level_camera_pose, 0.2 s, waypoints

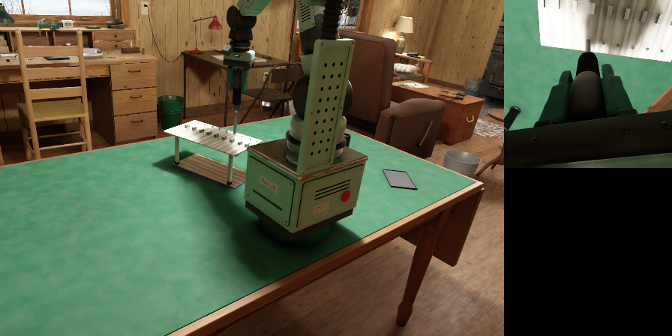R -24 324 1329, 1 100 0, -97 0 25, 34. Camera 1392, 3 42 90, 100 -8 0
R494581582501600500403500525034

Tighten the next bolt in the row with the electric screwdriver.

R494582582500600500403500526000
